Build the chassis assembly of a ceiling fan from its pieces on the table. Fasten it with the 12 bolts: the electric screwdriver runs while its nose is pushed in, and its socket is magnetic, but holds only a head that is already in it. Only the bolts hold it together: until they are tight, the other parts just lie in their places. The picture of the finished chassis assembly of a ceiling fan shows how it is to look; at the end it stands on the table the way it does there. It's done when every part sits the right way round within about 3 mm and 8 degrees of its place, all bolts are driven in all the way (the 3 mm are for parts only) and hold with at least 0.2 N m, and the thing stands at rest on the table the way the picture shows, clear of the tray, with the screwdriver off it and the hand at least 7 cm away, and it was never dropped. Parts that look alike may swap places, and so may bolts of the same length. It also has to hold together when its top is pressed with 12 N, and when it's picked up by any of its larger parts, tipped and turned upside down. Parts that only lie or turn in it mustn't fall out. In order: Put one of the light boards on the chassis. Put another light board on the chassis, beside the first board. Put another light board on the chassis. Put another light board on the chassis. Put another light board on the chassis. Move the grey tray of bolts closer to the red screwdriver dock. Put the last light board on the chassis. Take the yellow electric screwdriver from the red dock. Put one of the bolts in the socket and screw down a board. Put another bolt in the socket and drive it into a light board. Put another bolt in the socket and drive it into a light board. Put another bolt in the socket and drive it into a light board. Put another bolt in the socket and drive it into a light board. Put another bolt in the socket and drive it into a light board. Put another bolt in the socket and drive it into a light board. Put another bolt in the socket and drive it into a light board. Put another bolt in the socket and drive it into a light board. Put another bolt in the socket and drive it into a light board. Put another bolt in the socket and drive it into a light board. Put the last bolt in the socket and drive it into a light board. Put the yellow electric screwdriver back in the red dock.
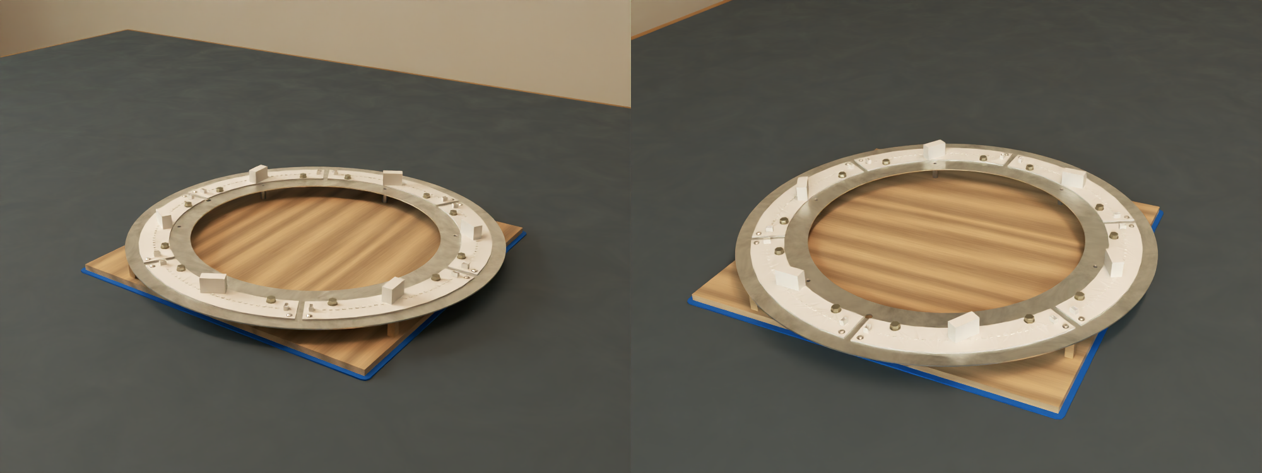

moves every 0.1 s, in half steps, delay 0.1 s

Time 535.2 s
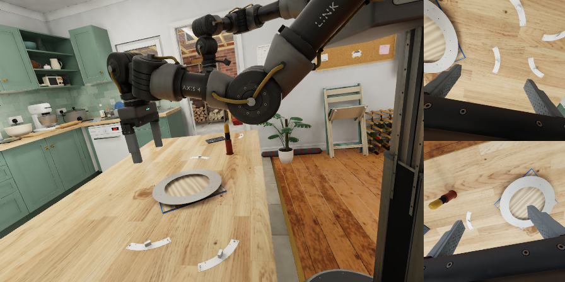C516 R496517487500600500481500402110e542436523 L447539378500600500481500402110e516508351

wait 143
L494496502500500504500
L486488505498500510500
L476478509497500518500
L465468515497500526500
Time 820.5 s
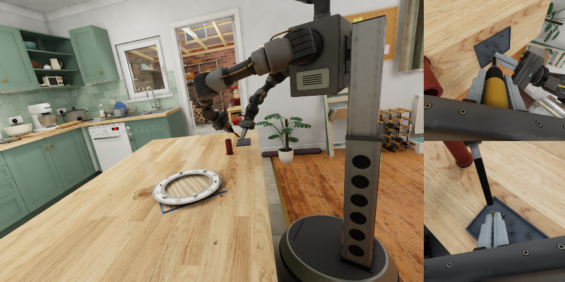C516 R534599584452579461436499577002e614503623 L515576569555570546541429557030e489502478

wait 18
L502500500
L504502502
L506504506
L508508506
L508508504
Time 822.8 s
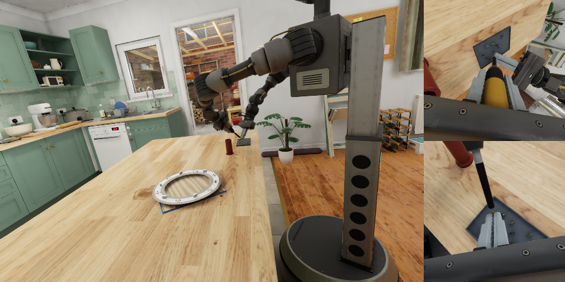C516 R534599584452579461436499577002e614503623 L516577570555570546541429557030e490503479

L506506502
L502504502
L502502502
L502500500514518511500
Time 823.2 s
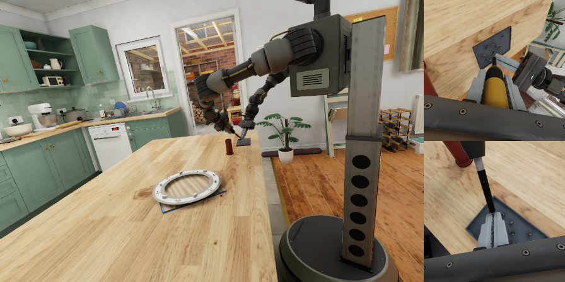C516 R534599584452579461436499577002e614503623 L517578570555569546541429557030e491504480

L504498500533544529500
L504500500541552536500
L504502500537546530500
L504504498515520513500
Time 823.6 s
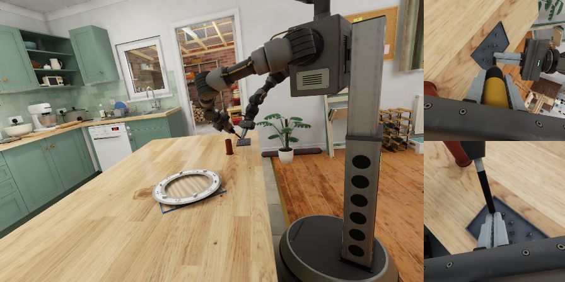C516 R534599584453579461436500577002e614503622 L518578571555570546568430524030e490501481

L502502500488488492500
L502502500471466477500
R500496500 L504502500463456470500
L504500500461450468500
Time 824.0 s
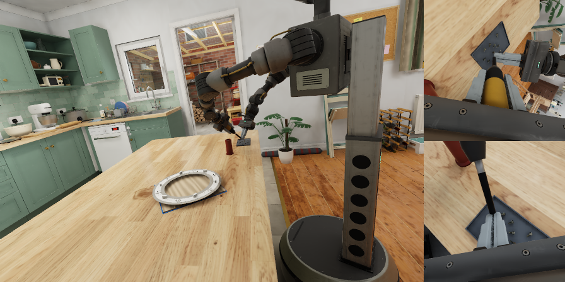C516 R534599584453579461436500577002e614503623 L518579571555570546555428543030e491503481

L502500498461450468500
L502500500461452466500
L502502502461452466500
L502502502467458473500
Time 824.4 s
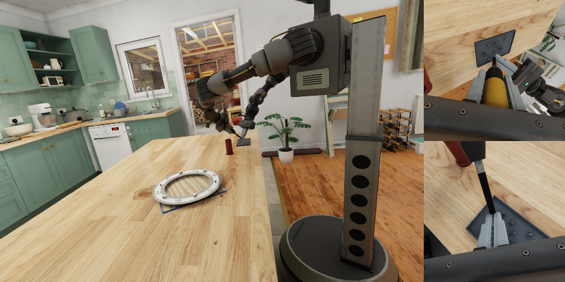C516 R534599584453579461436499577001e614503623 L518579571555569546516437576030e492507480

L504502502475468479500
L504502502496494496500
L504502502519526517500
L504502502535546529500e498478508
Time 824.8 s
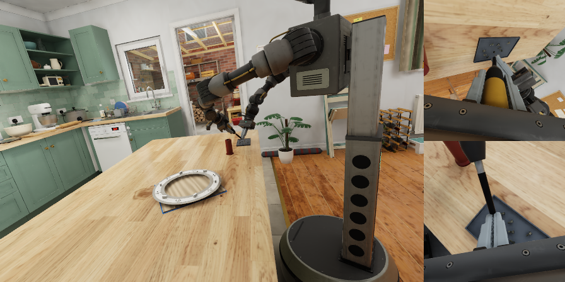C516 R534599584453579461436499577002e614503623 L518579571555569546506442581030e492509480

L504500502541552534500
L506500500531540527500
L504500500
hold
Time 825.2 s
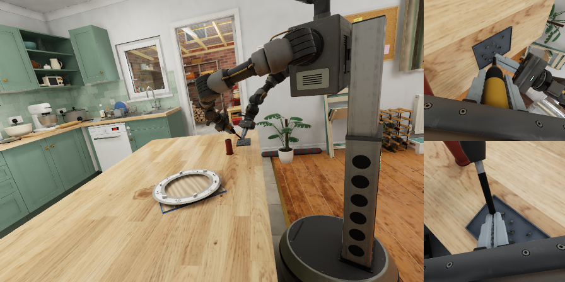C516 R534599584453579461436500577001e614503623 L518579571555570546541430558030e491505481

L504502500502502500500
hold
hold
hold
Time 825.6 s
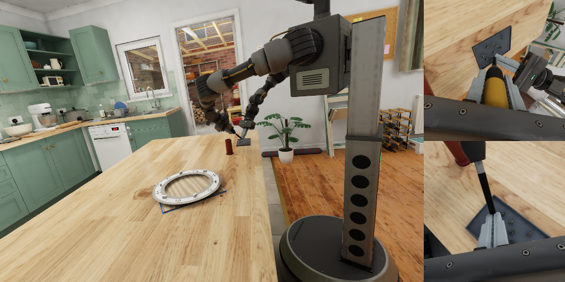C516 R534599584453579461436500577001e614503623 L518579571555570546542429557030e491504481

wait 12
L502500500
R496498498500500502514 L500498498
R498498498500500502512
hold
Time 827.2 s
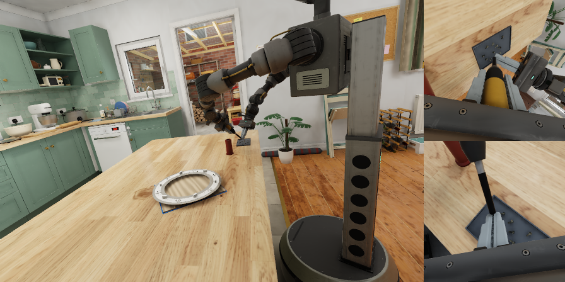C516 R534599584453579461436499577001e614503623 L518579571555570546542429557030e491504481

hold
hold
hold
hold
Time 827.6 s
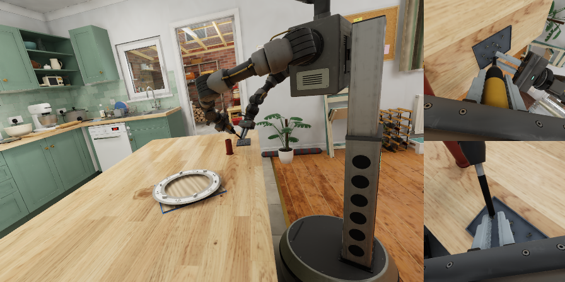C516 R534599584452579461436499577013e614503623 L518579571555570546542429557030e491504481

hold
R500500500500502498500 L498496498
R502502504498508490500 L494492496
R502504512497518480500 L484488489498500500500
R501508520497532466500 L465486479496500504500
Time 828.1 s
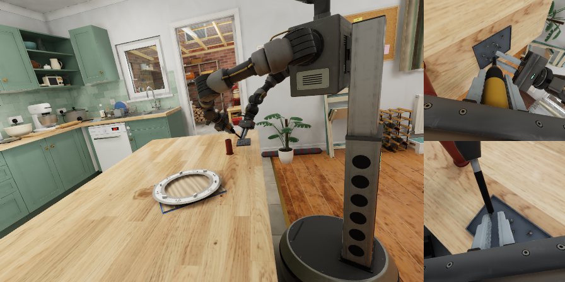C516 R534600585455581463440503580013e614503622 L517578570555570545542429557030e491504480

R501510524500544456500 L445486468494500508500
R503512528502554452500 L424488459492500512500
R505514530506560450500 L410490450487500515500
R503512532510562452500 L408492444483500519500
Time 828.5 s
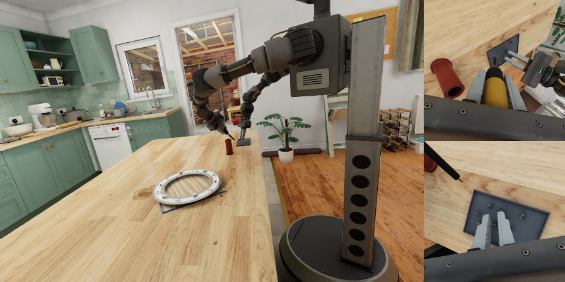C516 R535603591475594477481518597013e602500616 L501575561549577540547438562030e488496477

R503510530512562454500 L410492440481500521500
R503510530516562459500 L413492434483500521500
R503508526517556465500 L417492428483500519500
R501504520515542475500 L419492421485500517500
